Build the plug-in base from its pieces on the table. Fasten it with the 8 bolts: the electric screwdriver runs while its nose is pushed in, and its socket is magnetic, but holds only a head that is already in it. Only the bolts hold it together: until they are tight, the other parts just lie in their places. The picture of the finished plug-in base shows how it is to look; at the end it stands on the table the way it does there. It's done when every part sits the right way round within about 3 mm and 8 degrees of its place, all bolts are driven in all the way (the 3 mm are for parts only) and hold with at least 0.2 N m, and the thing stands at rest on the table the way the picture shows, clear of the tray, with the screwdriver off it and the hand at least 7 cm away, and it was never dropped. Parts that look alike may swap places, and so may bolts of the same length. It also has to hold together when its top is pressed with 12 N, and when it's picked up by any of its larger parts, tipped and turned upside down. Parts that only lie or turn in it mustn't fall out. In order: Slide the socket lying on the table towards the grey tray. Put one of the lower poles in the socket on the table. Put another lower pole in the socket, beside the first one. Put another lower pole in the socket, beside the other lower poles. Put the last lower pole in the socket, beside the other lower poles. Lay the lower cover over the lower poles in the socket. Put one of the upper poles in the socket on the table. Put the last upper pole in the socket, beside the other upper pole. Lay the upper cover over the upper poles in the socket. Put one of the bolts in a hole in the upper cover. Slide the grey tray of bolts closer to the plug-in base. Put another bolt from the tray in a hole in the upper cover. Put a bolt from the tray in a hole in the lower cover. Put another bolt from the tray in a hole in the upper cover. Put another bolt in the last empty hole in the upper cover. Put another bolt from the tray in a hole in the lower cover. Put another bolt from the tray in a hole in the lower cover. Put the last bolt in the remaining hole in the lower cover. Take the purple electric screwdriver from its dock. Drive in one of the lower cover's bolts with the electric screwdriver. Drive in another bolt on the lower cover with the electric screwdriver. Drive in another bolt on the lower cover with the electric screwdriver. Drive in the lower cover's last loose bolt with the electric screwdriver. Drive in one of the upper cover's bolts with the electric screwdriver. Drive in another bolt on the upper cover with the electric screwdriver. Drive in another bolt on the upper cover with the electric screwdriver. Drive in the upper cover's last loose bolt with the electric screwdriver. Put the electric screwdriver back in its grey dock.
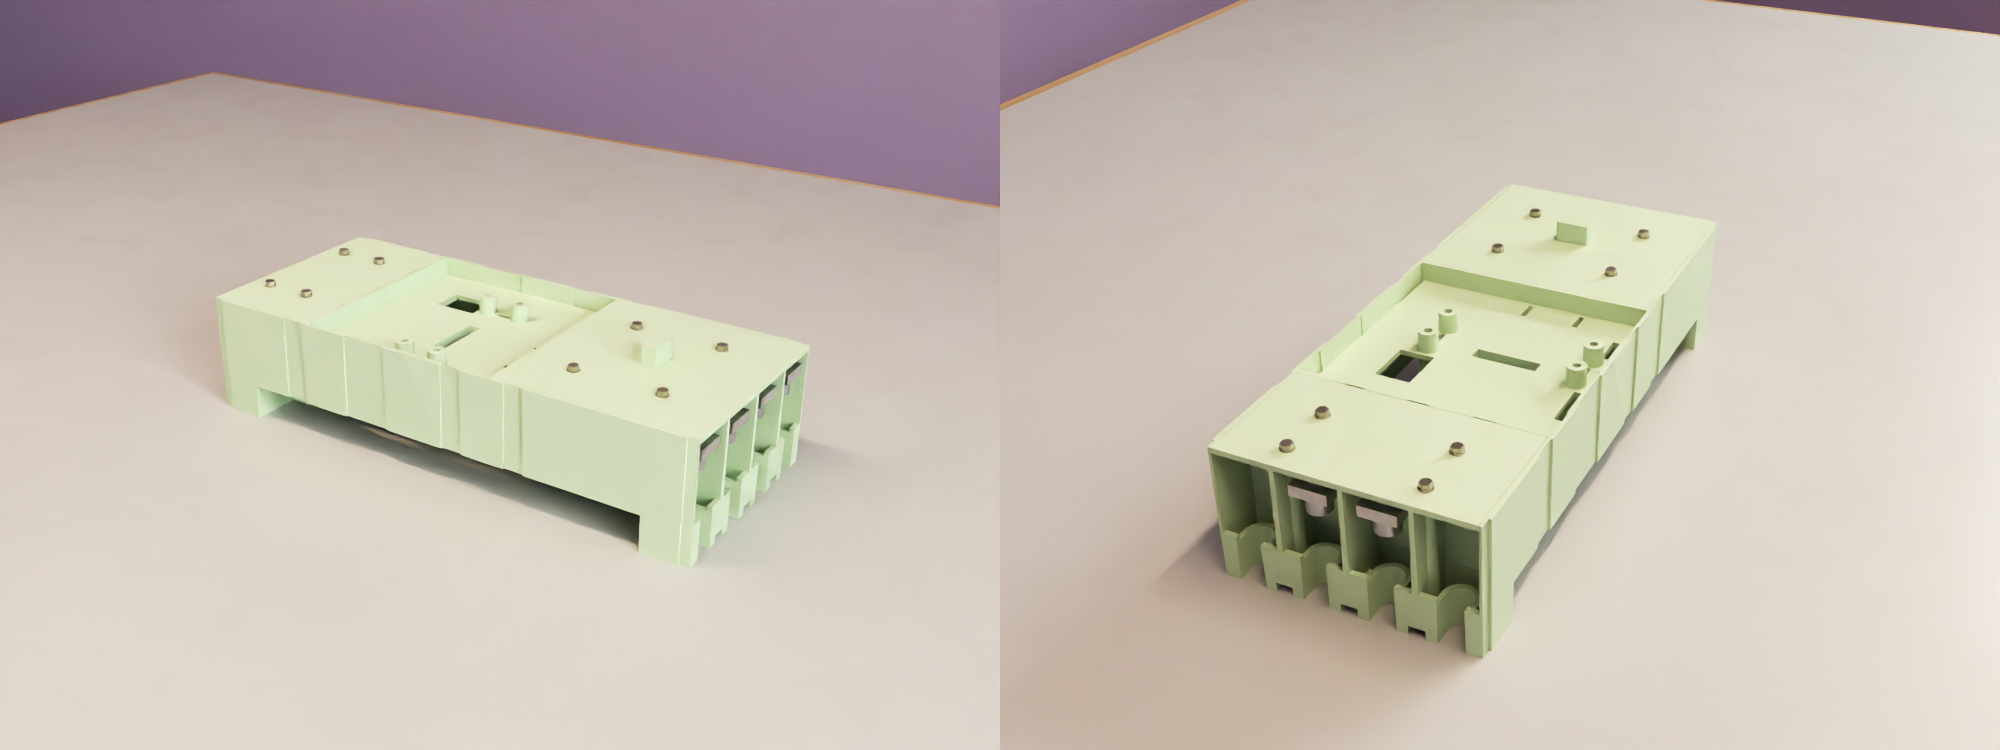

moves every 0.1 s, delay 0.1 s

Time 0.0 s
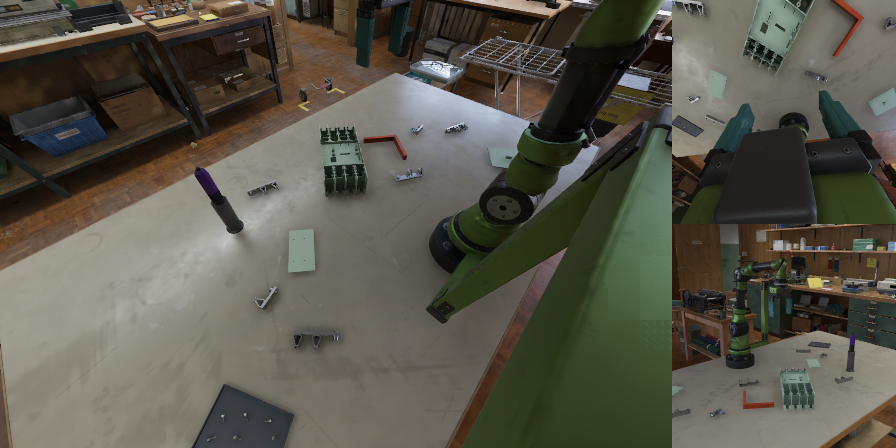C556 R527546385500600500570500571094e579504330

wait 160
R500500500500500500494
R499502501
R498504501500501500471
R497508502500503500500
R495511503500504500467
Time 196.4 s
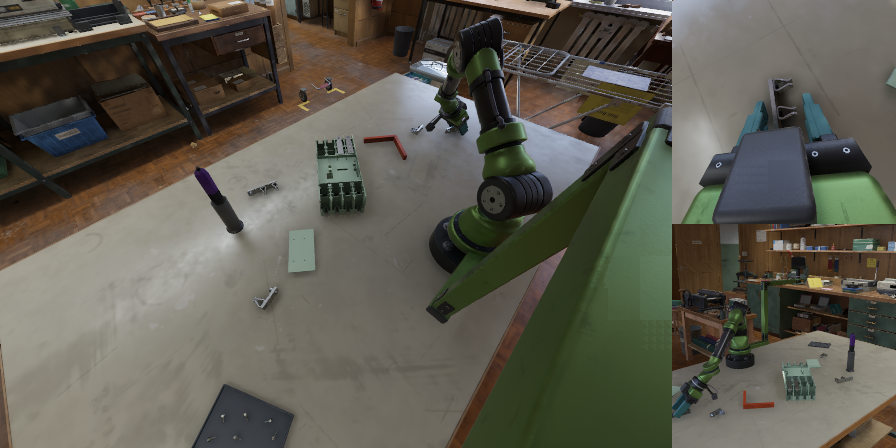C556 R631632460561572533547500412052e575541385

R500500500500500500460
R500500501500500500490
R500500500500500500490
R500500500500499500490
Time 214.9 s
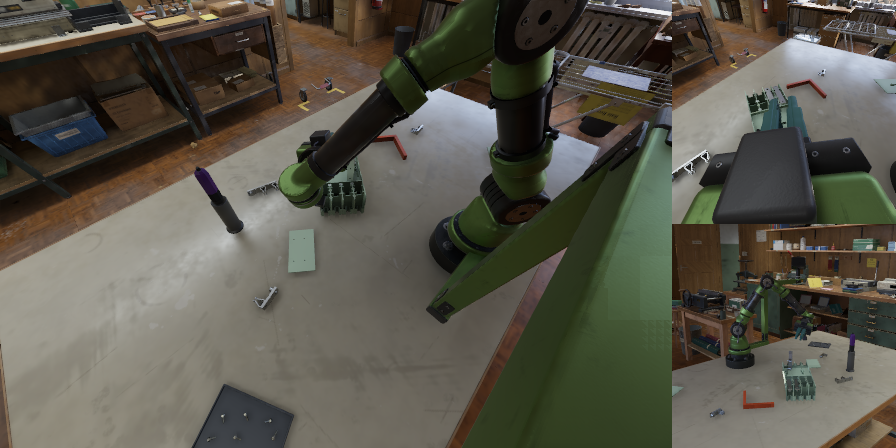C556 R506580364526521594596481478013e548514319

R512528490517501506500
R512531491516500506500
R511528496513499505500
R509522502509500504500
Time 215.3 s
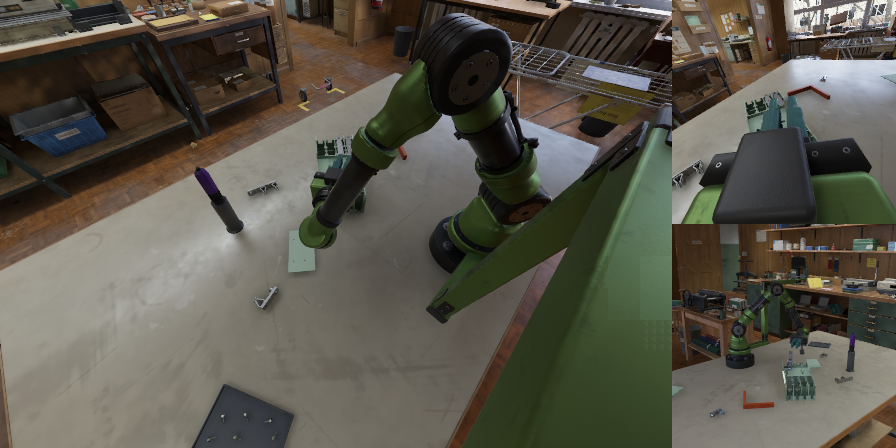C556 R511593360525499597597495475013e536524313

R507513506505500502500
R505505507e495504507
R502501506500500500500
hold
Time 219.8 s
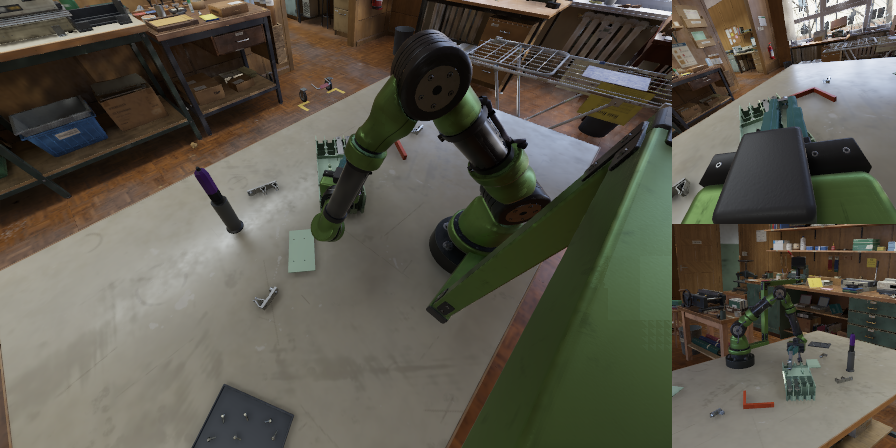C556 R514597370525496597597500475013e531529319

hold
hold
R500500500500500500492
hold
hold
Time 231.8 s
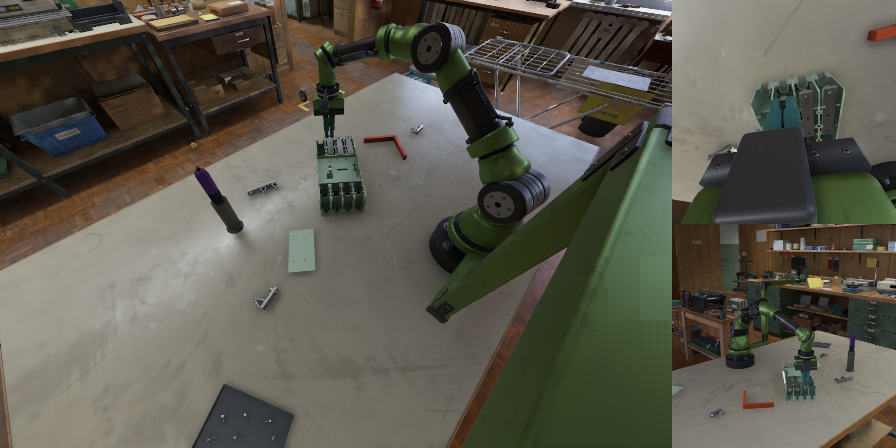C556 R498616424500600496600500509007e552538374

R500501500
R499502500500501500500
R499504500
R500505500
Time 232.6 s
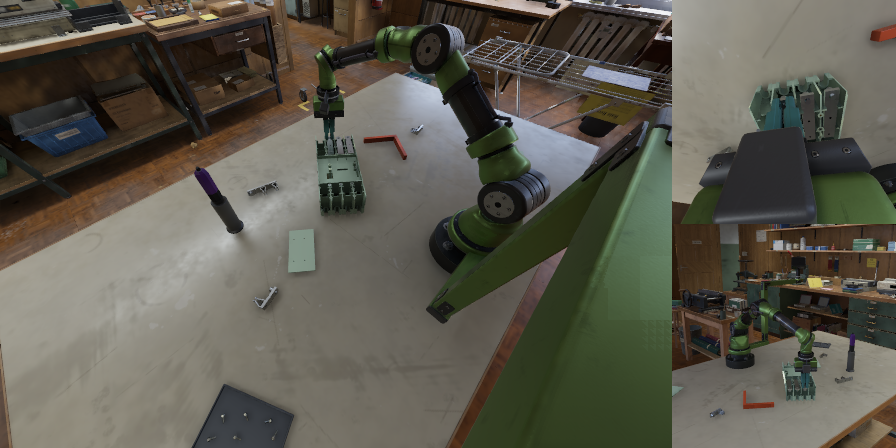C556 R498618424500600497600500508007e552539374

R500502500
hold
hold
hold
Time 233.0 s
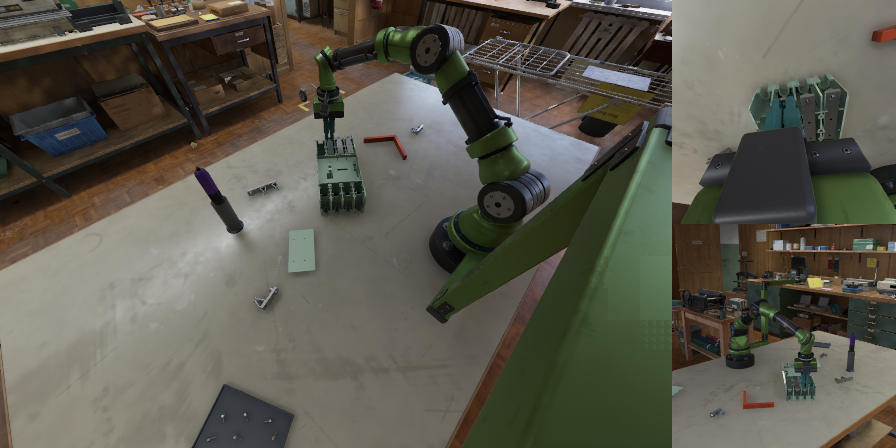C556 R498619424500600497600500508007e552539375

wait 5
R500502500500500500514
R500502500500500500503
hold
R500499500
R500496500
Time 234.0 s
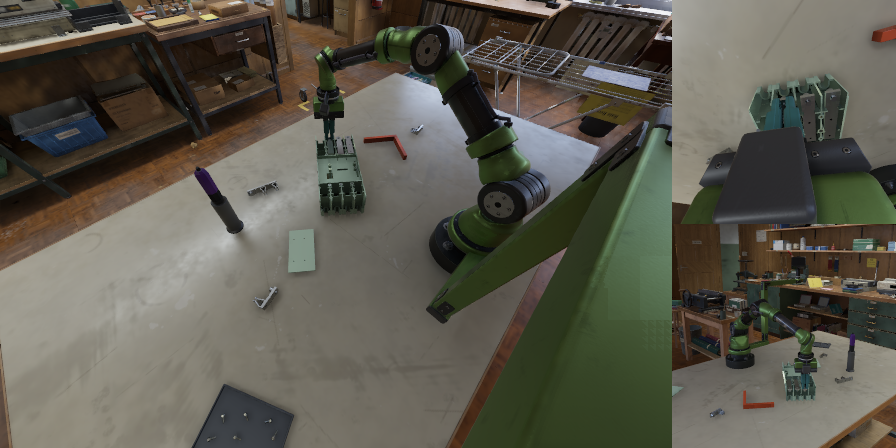C556 R498619424500600497600500508009e552539375

R499488499
R500481499
R500481500
R500485501
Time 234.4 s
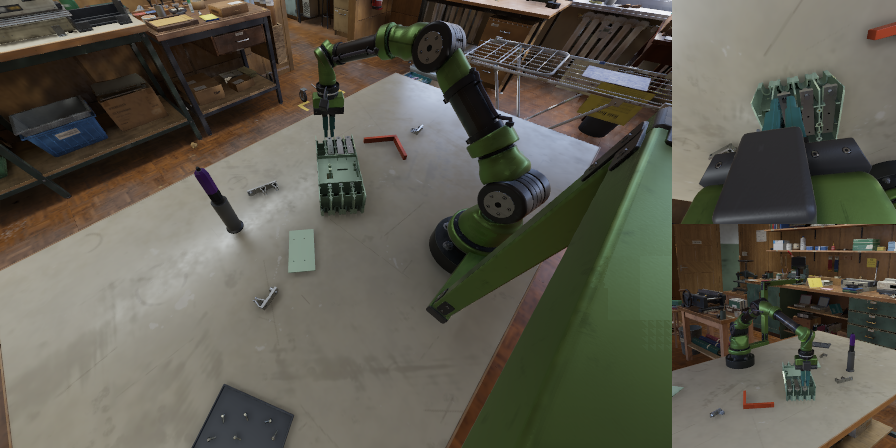C556 R498614424500600497600500509010e553538374

R500492501
hold
R500500500
hold
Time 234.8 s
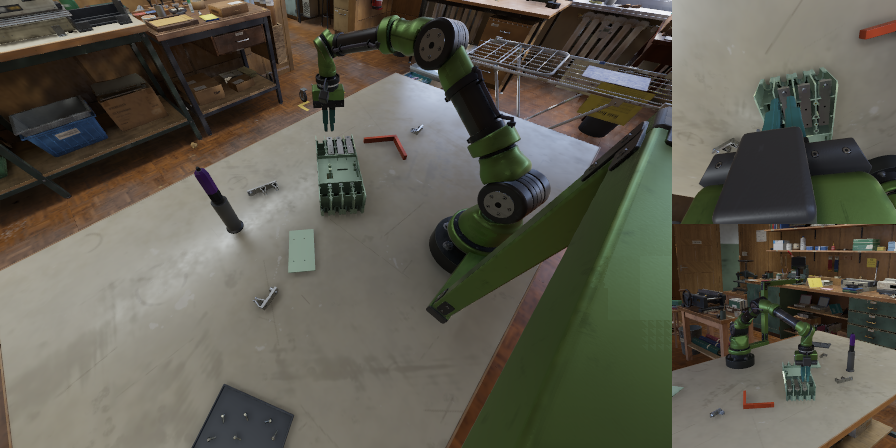C556 R498610424500600497600500508010e553537373

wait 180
R500500500500500500506
R499500499
R497500497500502500527
R493501494500504501500
R490501492499506501540
R487500489499508501531
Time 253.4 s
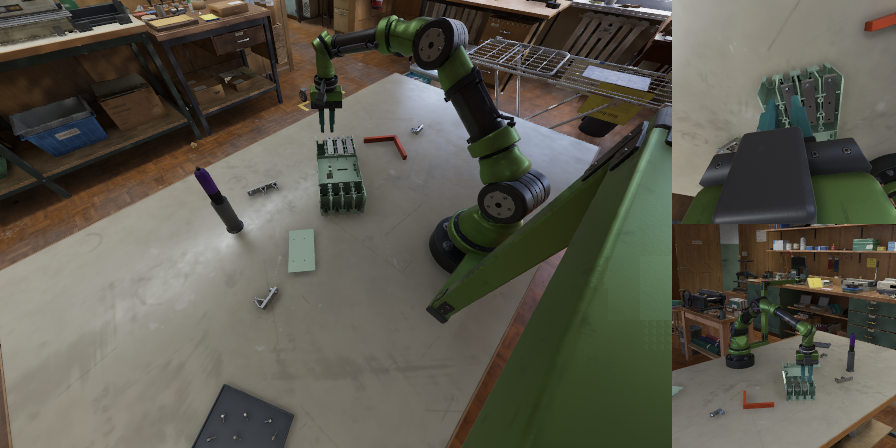C556 R496611422499600496600501504028e552537372

R484500487499510501500
R480501483499512502500
R476501480498513502500
R473501478498514502500
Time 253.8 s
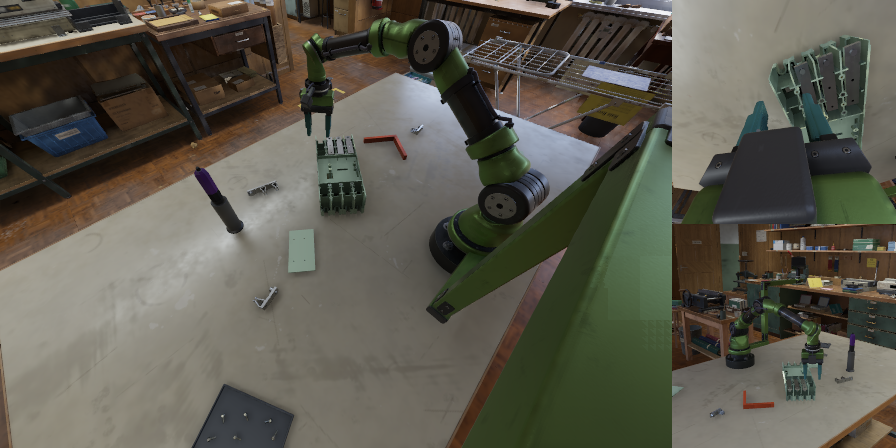C556 R488611416496600495599503488052e549537370

R473501478498515503500
R474501478498516503500
R475501479498516502500
R476502478497515502500
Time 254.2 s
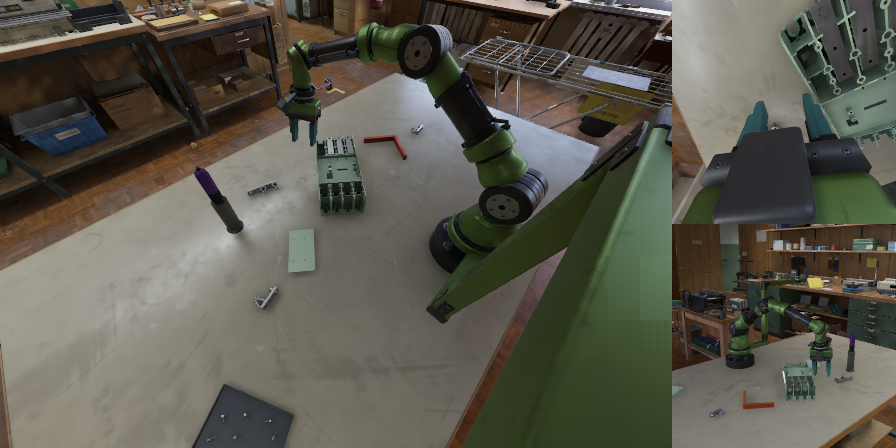C556 R477611406491599493594506465052e544537366

R476501476497515502500
R476500475497515502500
R476499476497515502500
R476500476497515502500
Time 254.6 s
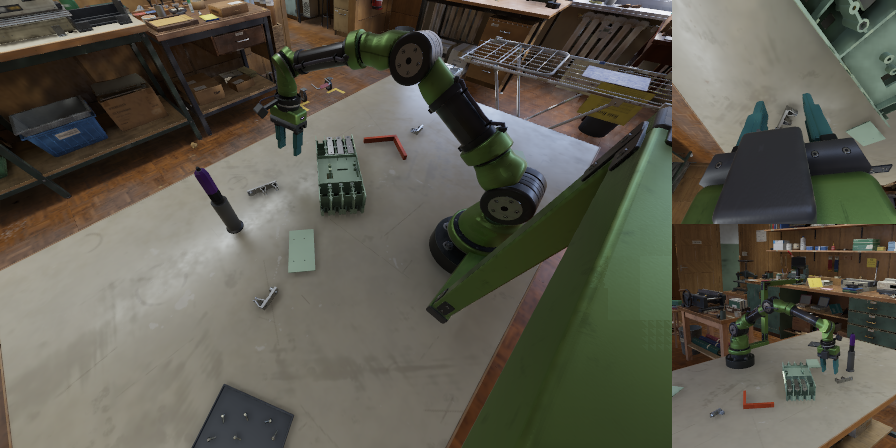C556 R466612396487599491583506444052e539538362

R476501476496515502500e491504493
R476502474496515502500
R475502473496515502500
R476502473496515502500
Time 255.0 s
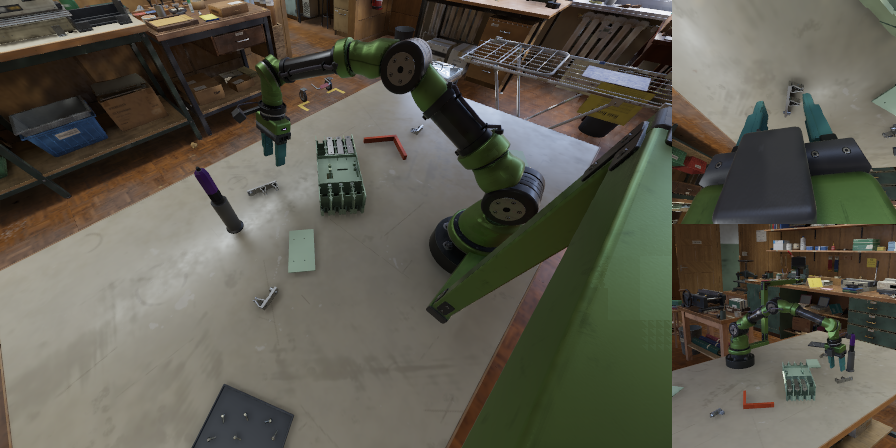C556 R455612384482598489568504426052e535540358

R478502474496515501500
R482507479496512501500
R487513484497508501500
R493514491498504501500
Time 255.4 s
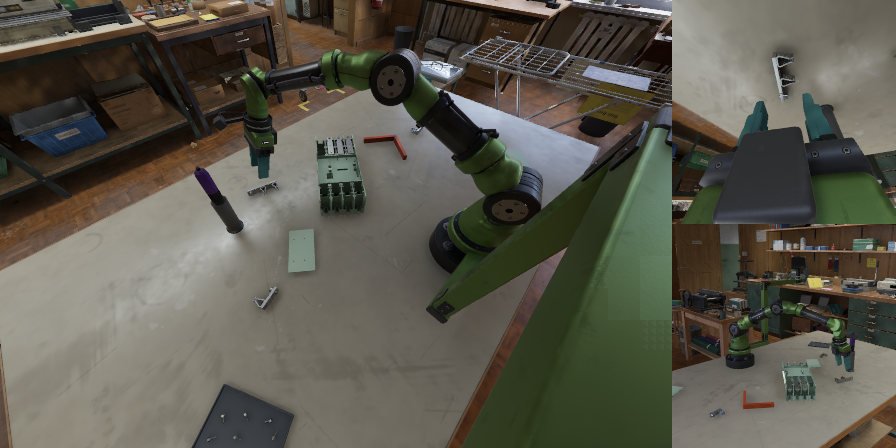C556 R447615374478597487552500414052e530542353

R498512496
R500507500500500500500
R500503500
R500500500
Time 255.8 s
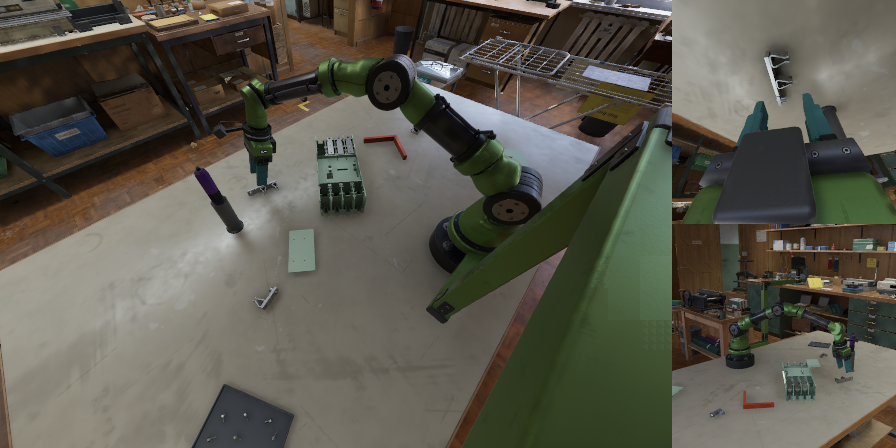C556 R445619372477597487550500413052e529544353

hold
hold
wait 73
R500502500
R500506500
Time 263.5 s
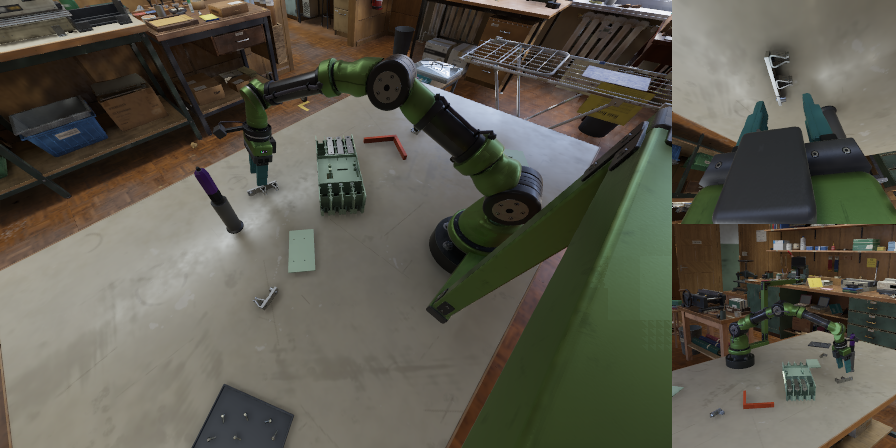C556 R445619372477597487550500413052e529544353

R500511500
R500517500
R500521500
R500521500
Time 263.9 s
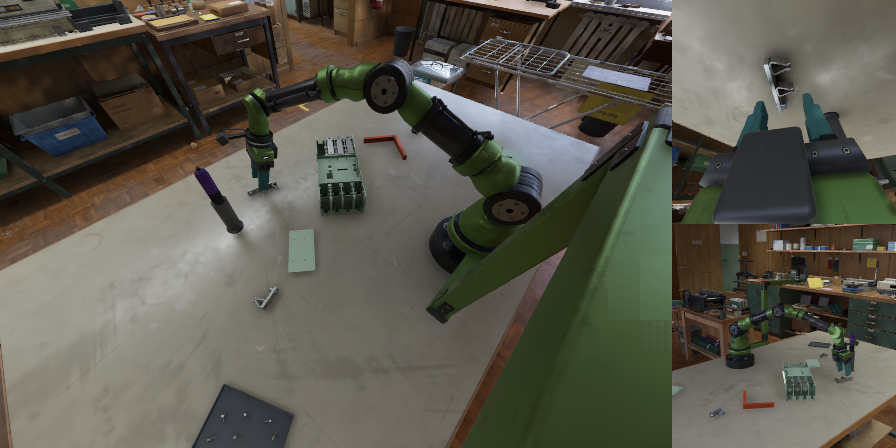C556 R445625372477597487550500413052e528546353

R501518499
R501514499
R500510500
R500506500
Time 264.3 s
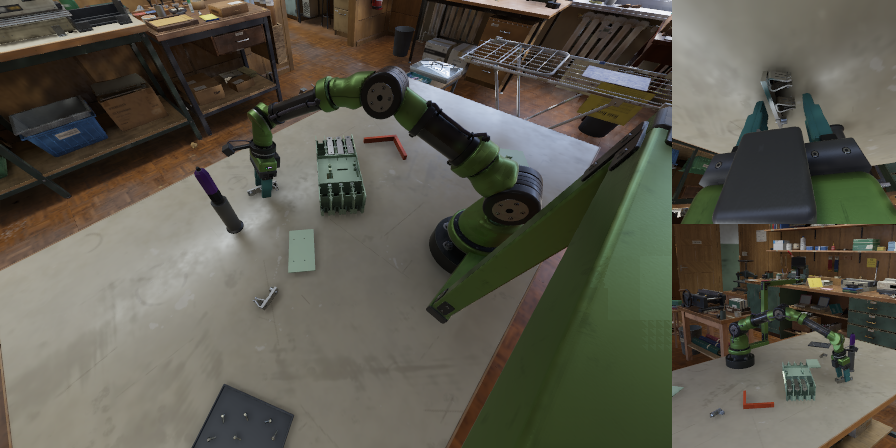C556 R446632372478597487550500413052e527549354

R500503500
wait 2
R500500500500500500460
R500500500500500500460
R500500500500500500460
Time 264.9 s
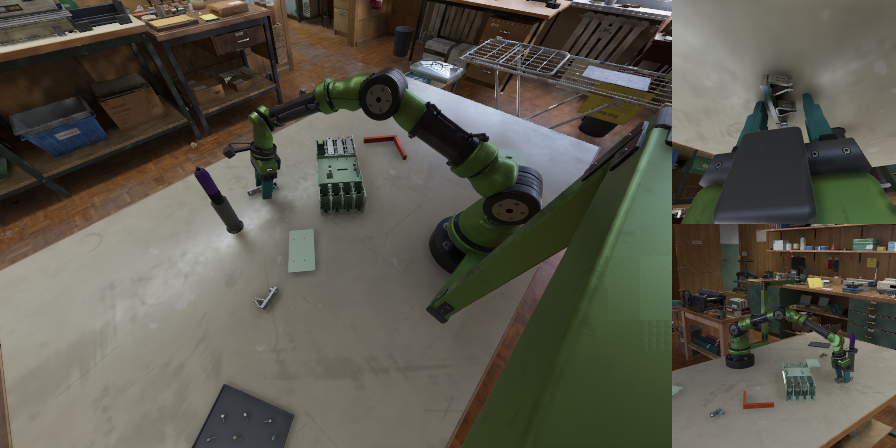C556 R446633372477597487550500413052e527550354

hold
R500500500500500500464
hold
hold
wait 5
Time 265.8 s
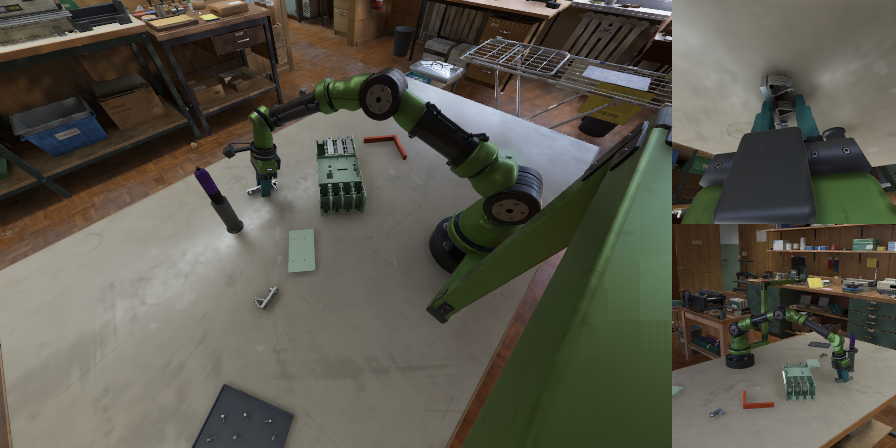C556 R446633372477596487550500413032e527550354

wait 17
R500497500
R500492500
R500484500
R501476499500498500500
R503473498501493499500
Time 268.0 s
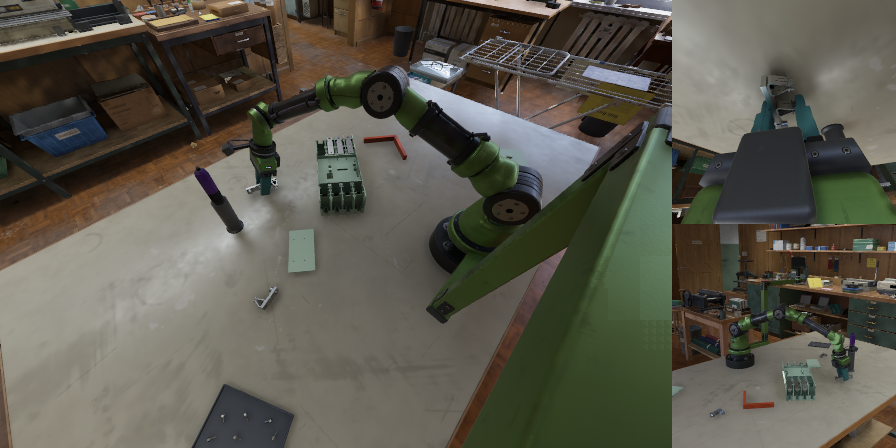C556 R446630372477597487550500413032e527548354

R505472498501489499500
R507475497501485499500
R508478497502483499500e506493503
R508482496501482499500
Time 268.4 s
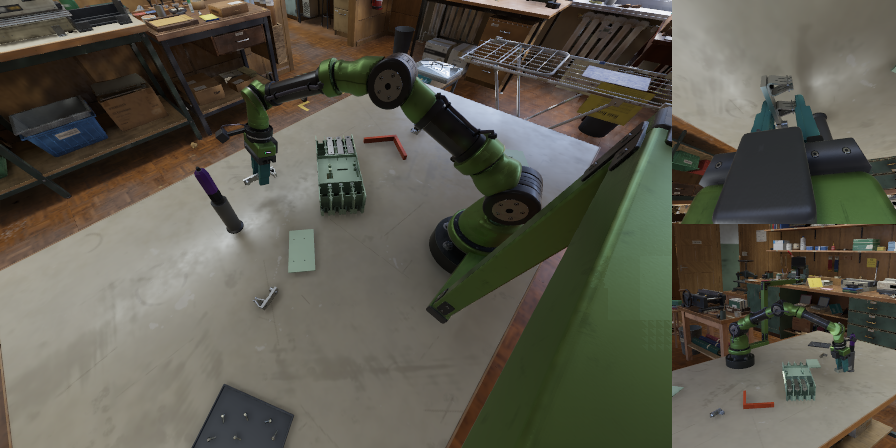C556 R448618371481597485563500422032e529543353

R508485496501482499500
R509489497501482499500
R509492497500482499500
R509496497500481499500
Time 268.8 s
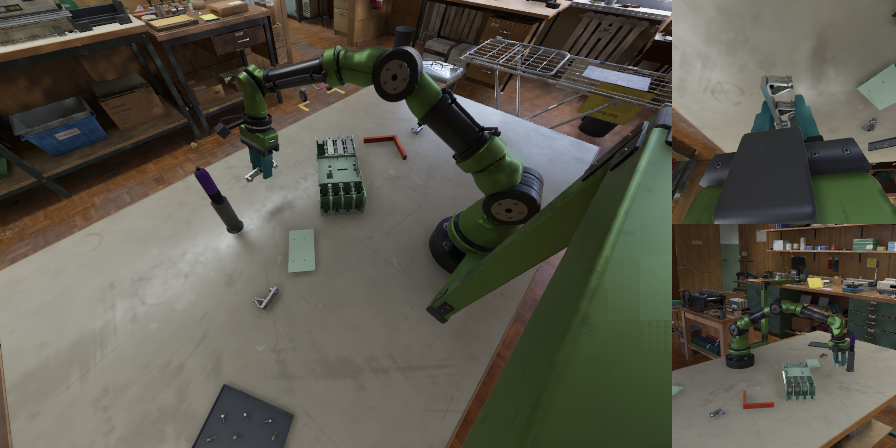C556 R452611370487598483582501442032e531541354

R509499497500481499500
R509503496500482499500
R509506496499482500500
R509510496498482500500
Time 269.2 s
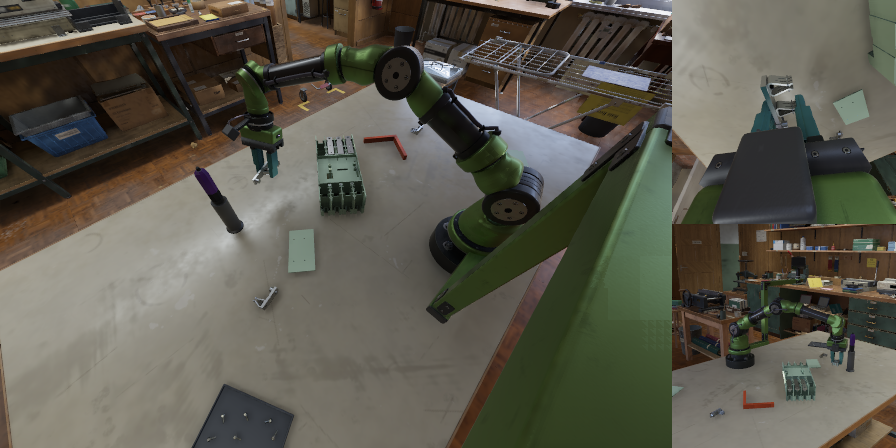C556 R456611368493598480594500467032e532541354

R509513497499482500500
R509516497499482500500
R508518497498482500500
R507521496498484500500
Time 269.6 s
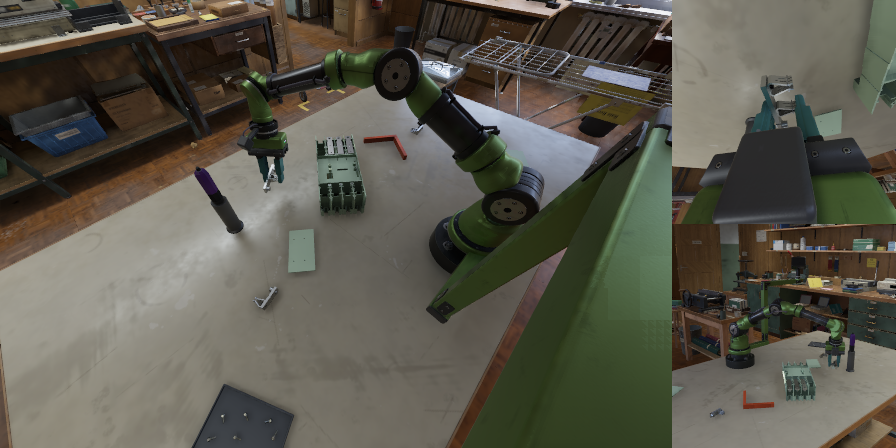C556 R460617367499597477600499495032e532542356

R506523497498486500500
R505522498498490500500
R503520498499494500500
R501515499
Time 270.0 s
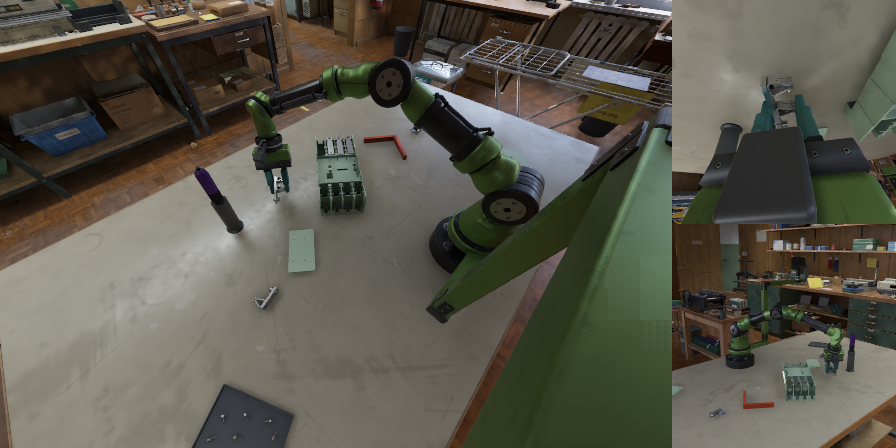C556 R462626365505596474599499516032e530547358

R500510499
R500505500
hold
hold
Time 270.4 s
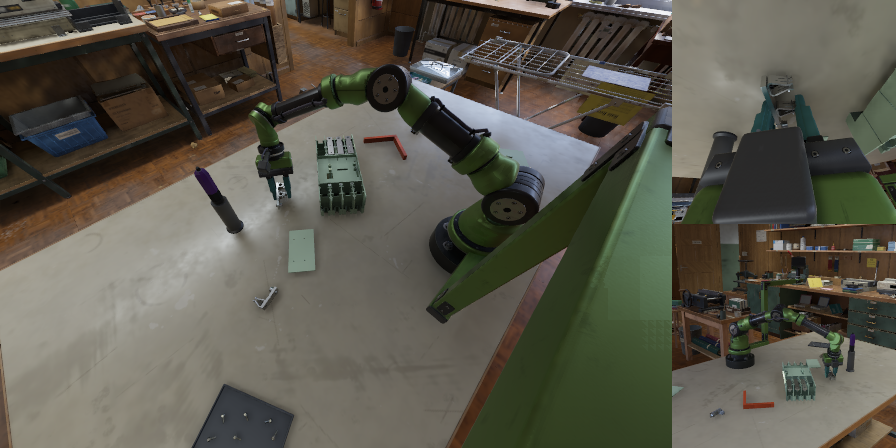C556 R463631365505596474598500518032e529549359

hold
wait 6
R500501500
R500502500
R500503500
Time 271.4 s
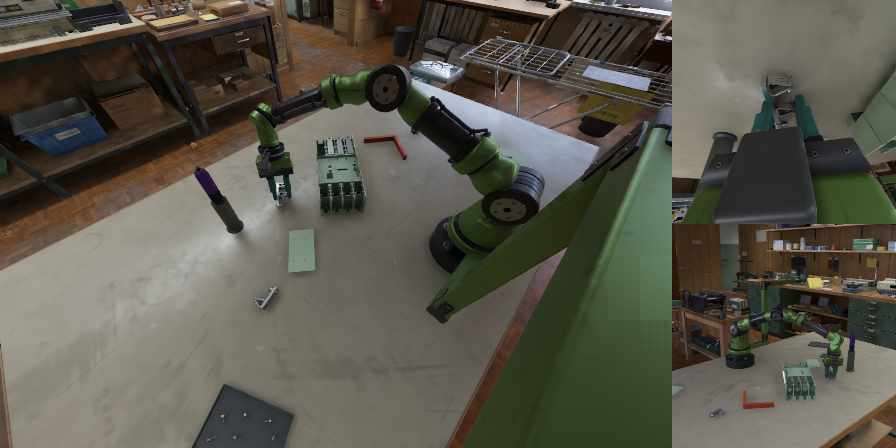C556 R463632365505596474598500518032e530549359

R500503500
R499502500
R499502500
hold
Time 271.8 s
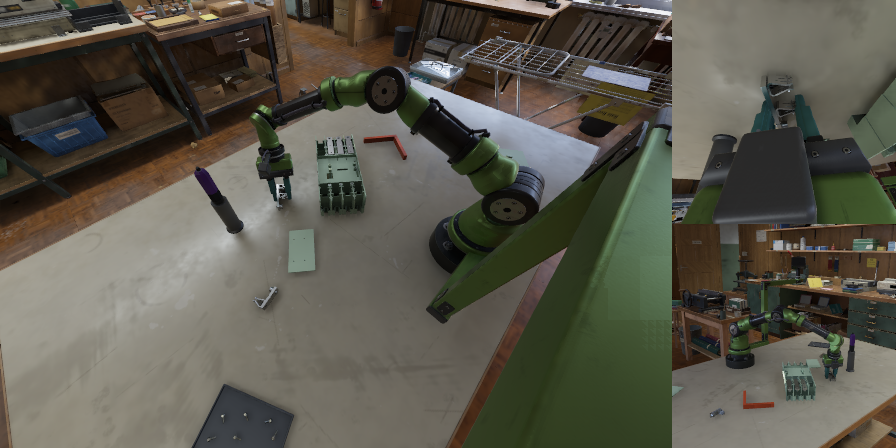C556 R462633365505596474598500518032e529550359

hold
R500500500500500501500
hold
hold
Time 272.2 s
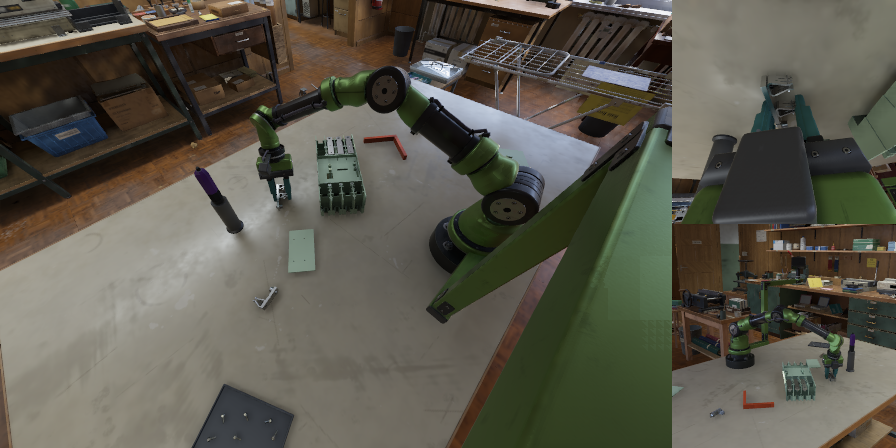C556 R462633365504597474598500518032e529550359

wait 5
R500501500500500500520
hold
hold
hold
hold
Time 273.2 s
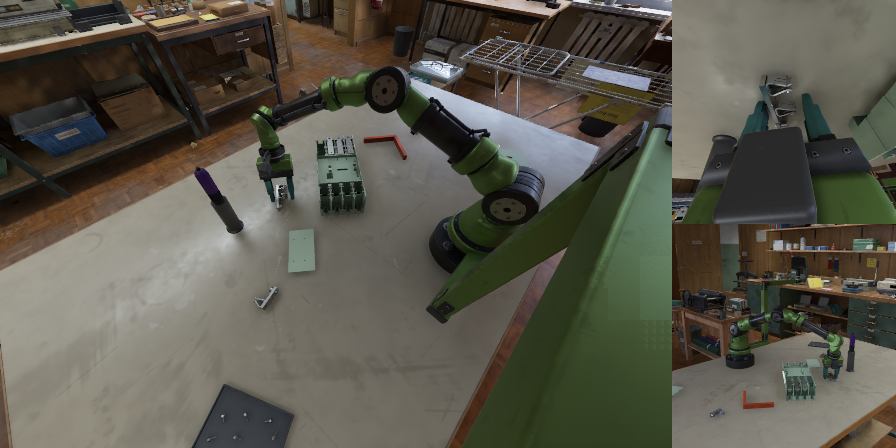C556 R462633365504597474598500518052e529550359

hold
R500499500
R500496501
R500491501
R500484501
R500478500
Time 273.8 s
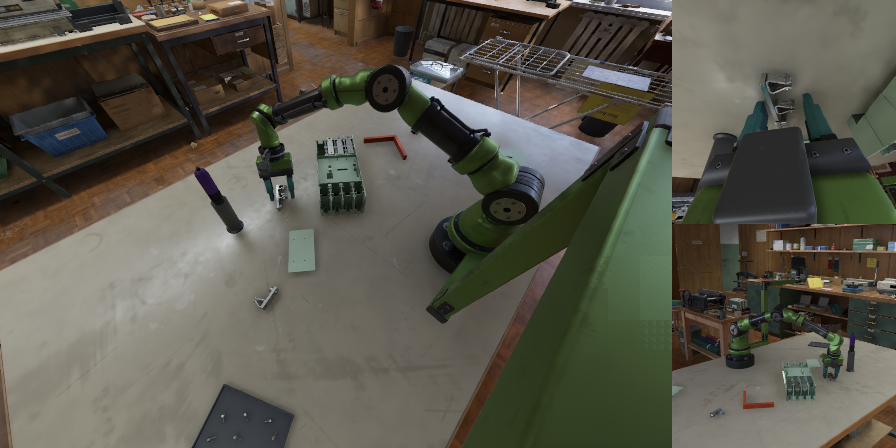C556 R462631365504596474598500518052e530549359

R500480500
R500487500
R500493500
hold
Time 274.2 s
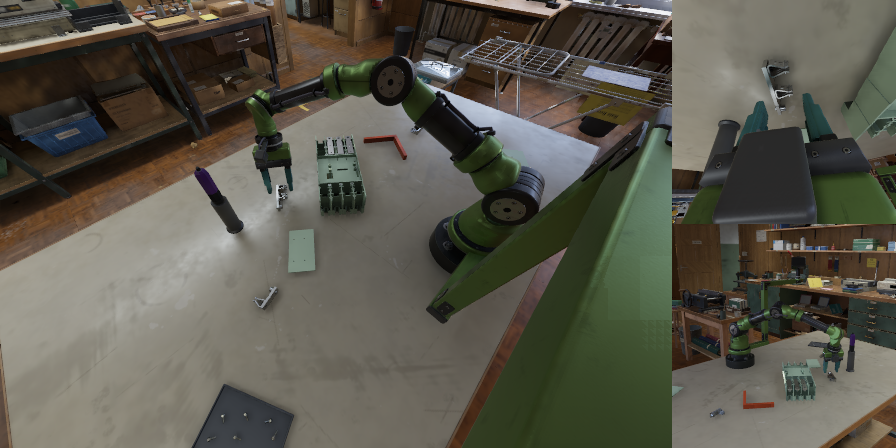C556 R462624365504597474598500518052e531545358

hold
hold
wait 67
R500497500503500500500
R500494500506500501500
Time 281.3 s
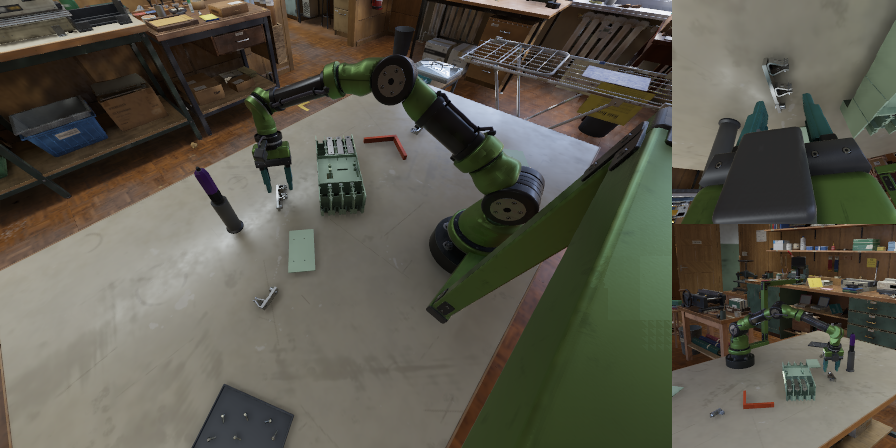C556 R462623365504597475598500518052e531545357

R500489500511500502500
R500486500515500503500
R500486500516500503500e508477484
R500487501517500503500
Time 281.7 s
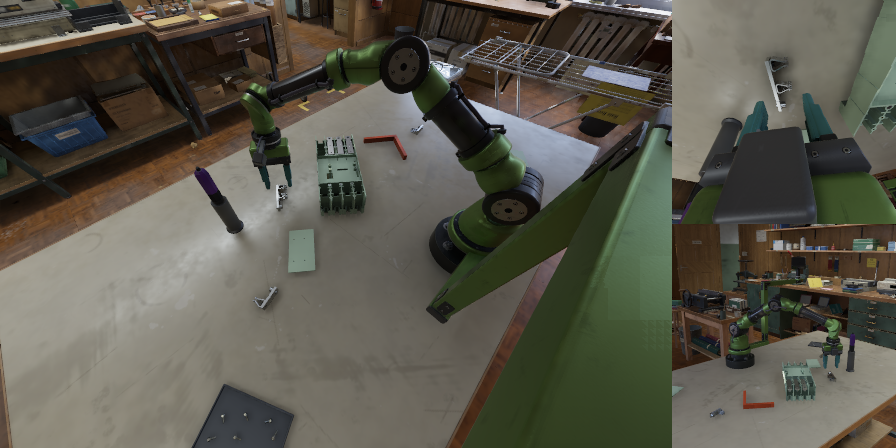C556 R463618365501600492598500518052e533537352

R500488501517500503500
R500489500517500503500
R499492501517500503500
R499493501517500503500
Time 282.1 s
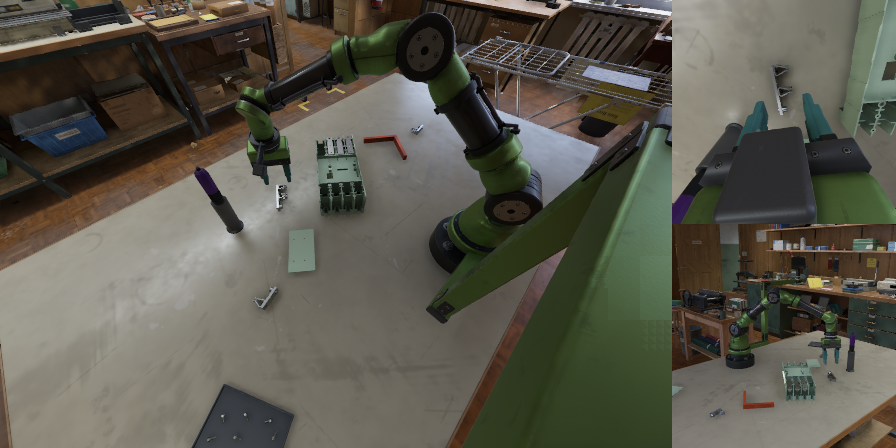C556 R462613365496598518598501518052e536529344

R499495501517500503500
R499496500518500503500
R500497500518500503500
R500499500517500503500
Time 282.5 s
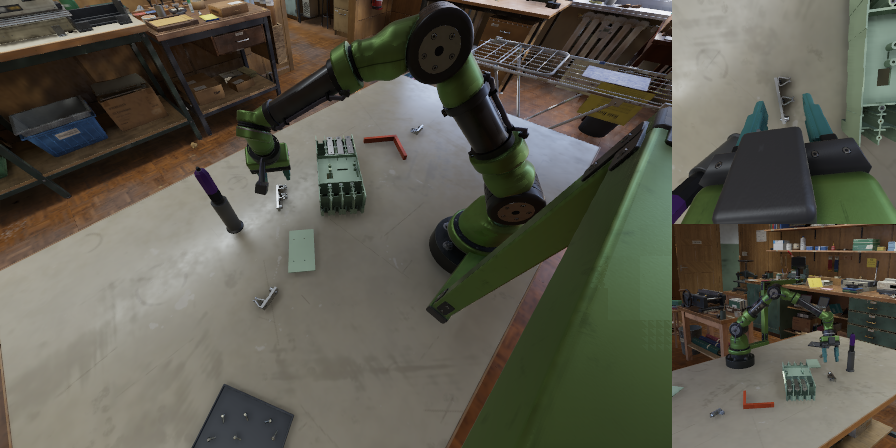C556 R462611366492590543598500518052e536525334

R499501500517500503500
R499504499516500502500
R500510498513500502500
R500515499509500502500
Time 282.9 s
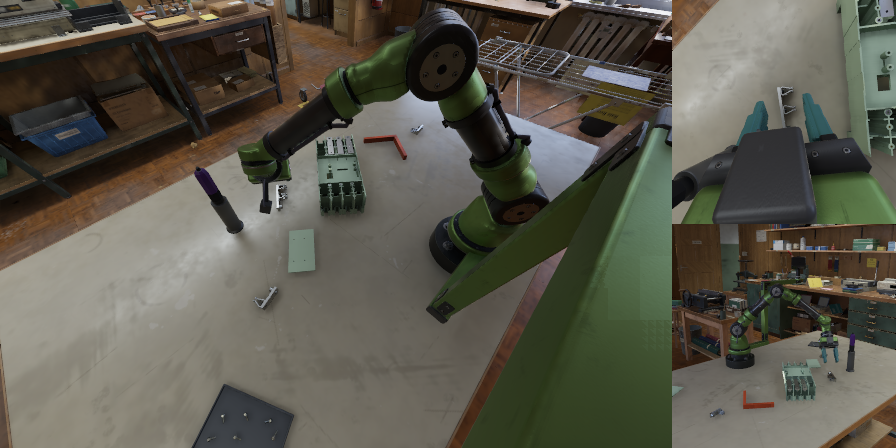C556 R462612366488576564598500518052e534526325

R500515500505500501500
R500512500
hold
hold
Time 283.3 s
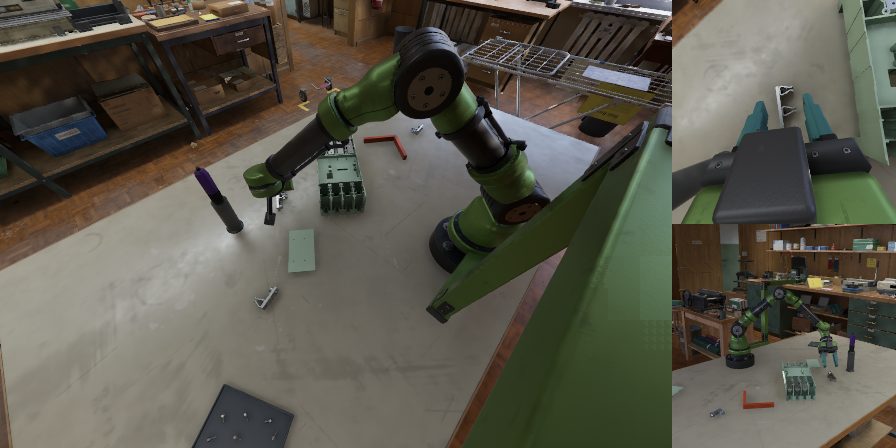C556 R462618365488572568598500518052e531529321

R500500500
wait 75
R500503500
R500506501
R500512503
